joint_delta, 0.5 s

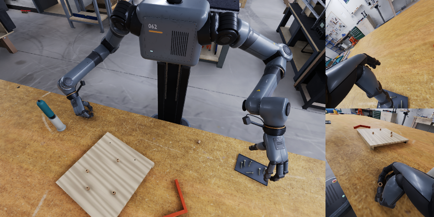R joints -29 36 17 101 81 -74 -37, 289 -423 759, -28 37 -88, 91 39 -13, 1, tips 17 33 107, 25 57 108, 6 44 68, -13 41 60. L joints -24 66 5 127 32 -65 58, 456 446 951, 0 0 -100, -90 -43 0, 96, tips 17 13 122, 29 -106 123, 6 -107 125, -18 -107 121. Torso joints 708. Base. Camera 780 136 1542, -63 -15 -76, -25 97 2

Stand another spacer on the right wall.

R466486507554466538494499t501506498i500495498m500501496r500501497 L499500501500500500500500 B500500500
